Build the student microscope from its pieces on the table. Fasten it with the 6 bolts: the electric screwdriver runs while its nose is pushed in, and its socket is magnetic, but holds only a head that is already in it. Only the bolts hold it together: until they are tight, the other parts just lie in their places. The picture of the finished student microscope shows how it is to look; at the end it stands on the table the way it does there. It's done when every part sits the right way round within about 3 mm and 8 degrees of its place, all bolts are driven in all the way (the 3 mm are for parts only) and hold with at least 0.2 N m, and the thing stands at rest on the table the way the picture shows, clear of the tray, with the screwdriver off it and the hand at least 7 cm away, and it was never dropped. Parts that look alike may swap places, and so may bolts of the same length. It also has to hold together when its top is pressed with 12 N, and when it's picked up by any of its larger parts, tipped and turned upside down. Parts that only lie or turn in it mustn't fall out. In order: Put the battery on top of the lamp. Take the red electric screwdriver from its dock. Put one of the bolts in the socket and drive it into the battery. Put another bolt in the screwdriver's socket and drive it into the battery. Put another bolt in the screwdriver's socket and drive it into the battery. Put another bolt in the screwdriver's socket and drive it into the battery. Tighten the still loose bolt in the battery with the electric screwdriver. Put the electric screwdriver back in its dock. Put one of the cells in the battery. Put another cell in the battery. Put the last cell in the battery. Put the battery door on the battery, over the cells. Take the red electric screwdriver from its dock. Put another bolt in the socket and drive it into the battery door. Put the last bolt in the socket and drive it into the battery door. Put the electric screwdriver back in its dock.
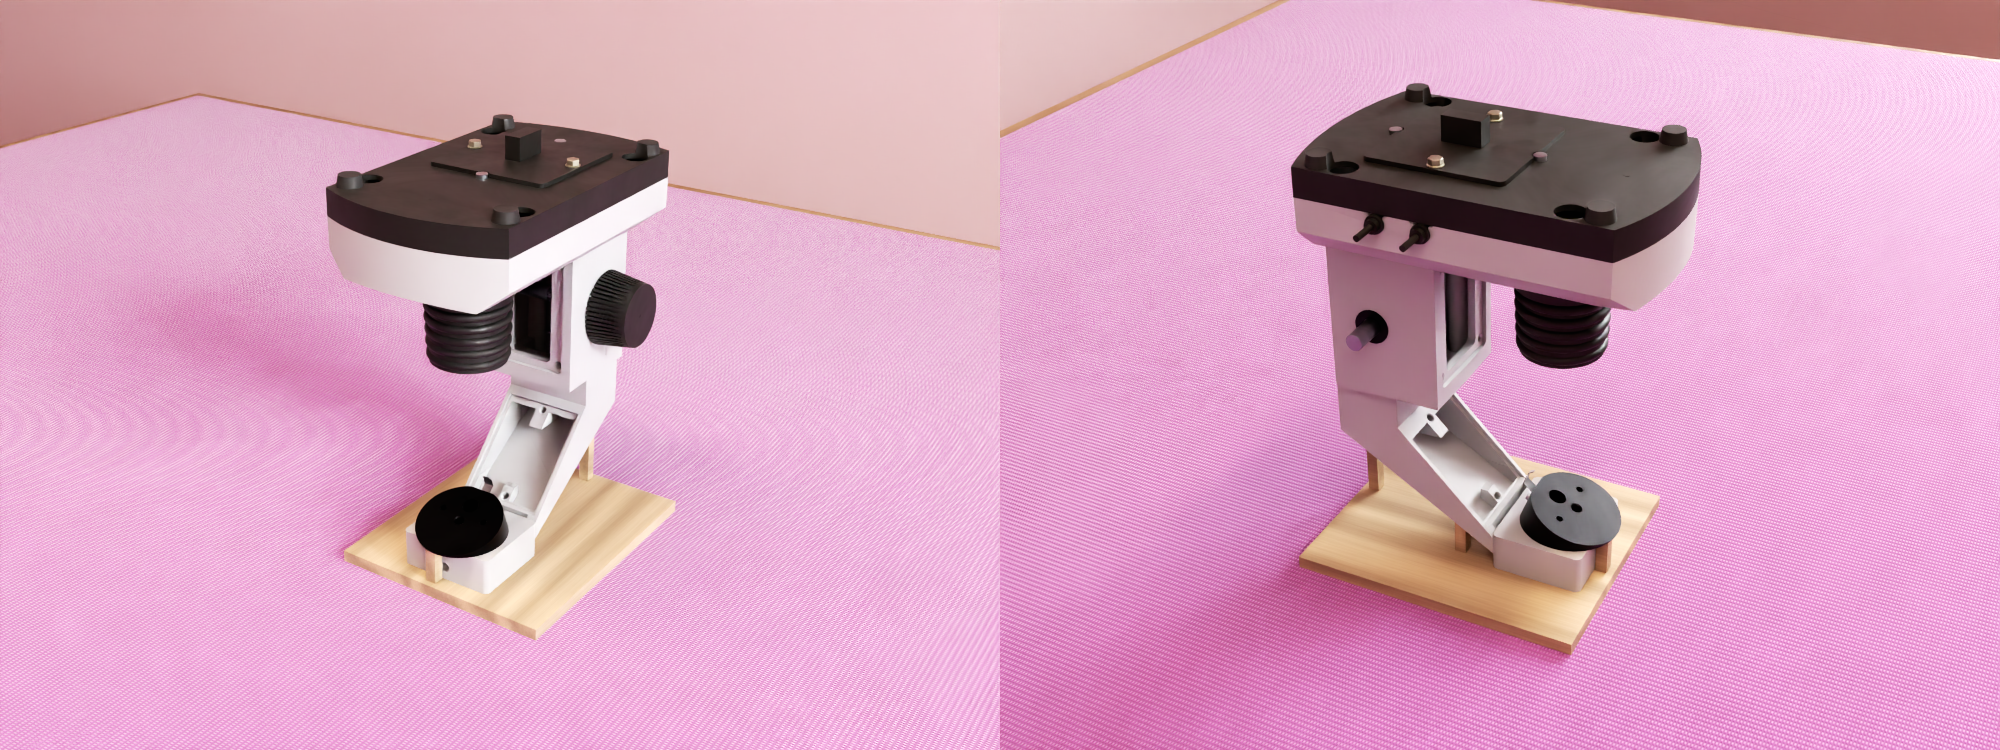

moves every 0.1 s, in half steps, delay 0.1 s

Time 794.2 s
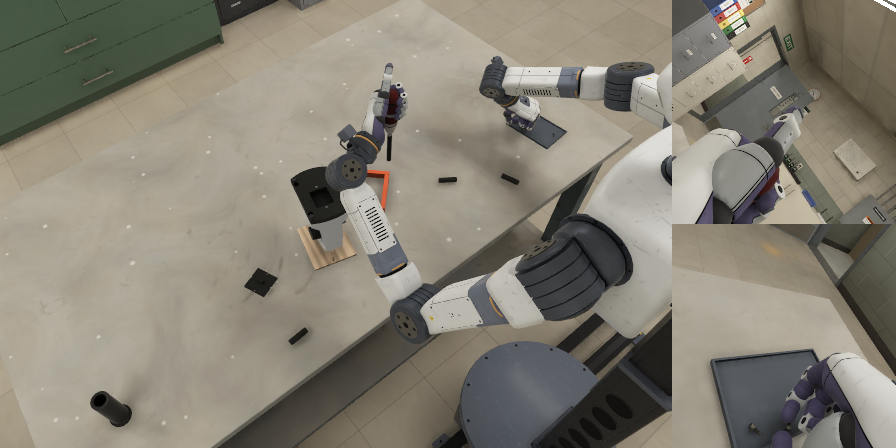C555 R621787539503599510600498494001t517535606i519558608m507544574r490540566l478539559e658713491 L533686461595482527530515406000t568406579i522461576m505465571r489469565l471457573e531747368

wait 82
R500502503
R498510511500504500500
R497518519500506500500
R497522516
R498522511
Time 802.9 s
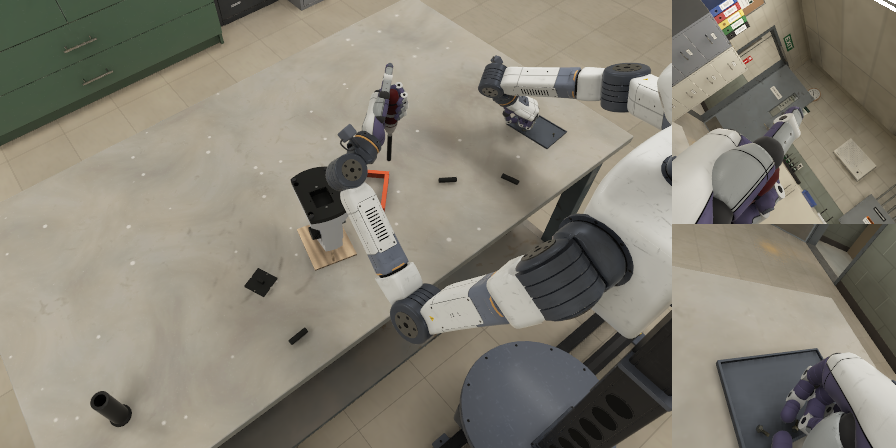C555 R621789541503599510600498491001t517535606i519558608m507544574r490540566l478539559e653714490 L533686461595482527530515406000t568406579i522461576m505465571r489469565l471457573e531747368

R499518504
R501512501
R503508500
R507506498
R510506498i500501500
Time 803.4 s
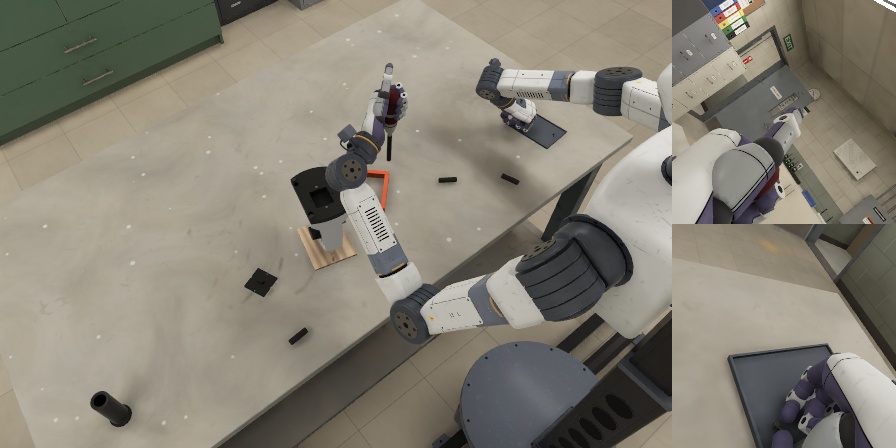C555 R621792542503599510600498491001t517536606i519558608m507544574r490540566l478539559e652715489 L533685461595482527530515406000t568406579i522461576m505465571r489469565l471457573e531747368

R511506499t500499501
R511506499
R513504498
R513504498
R513504498
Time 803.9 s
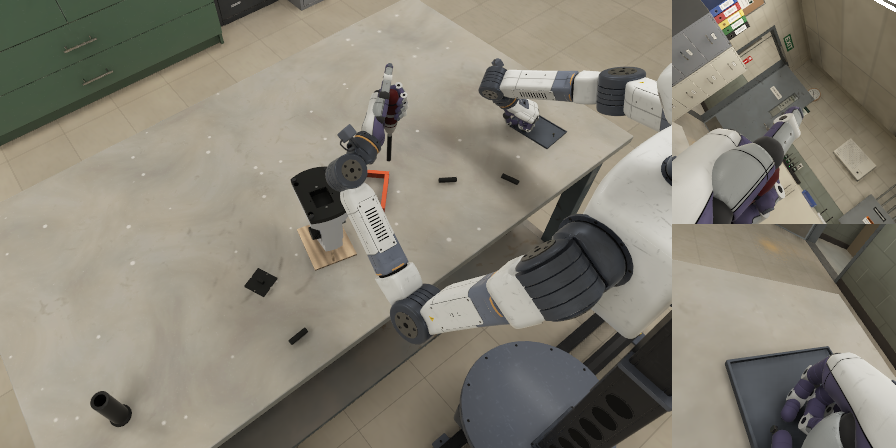C555 R623792542503599511600498491002t518535606i519559608m507544574r490540566l478539559e654715490 L533686461595482527530515406000t568406579i522461576m505465571r489469565l471457573e531747368

R513504498
R511504497
R507500498i499500500
R503498500t499499501
hold
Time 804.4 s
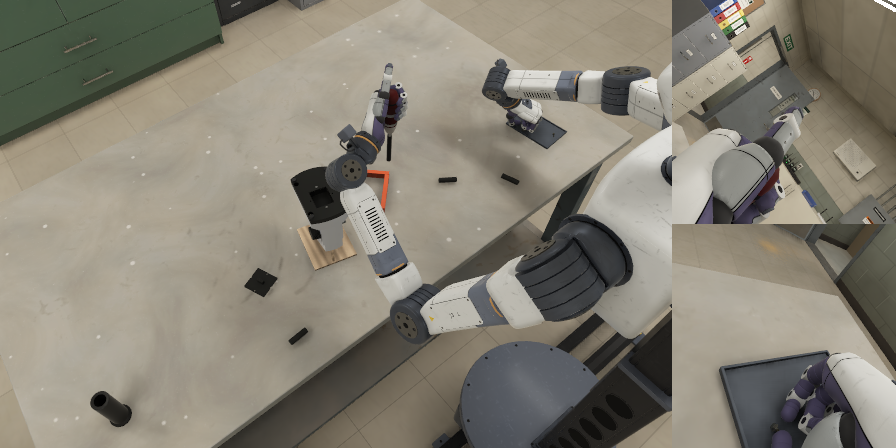C555 R625792542503599510600498491002t518535606i518559608m507544574r490540566l478539559e656715490 L533686461595482527530515406000t568406579i522461576m505465571r489469565l471457573e531747368

hold
Rt500500501
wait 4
Rt501500500
hold
Rt501500499
Rt500500499
hold
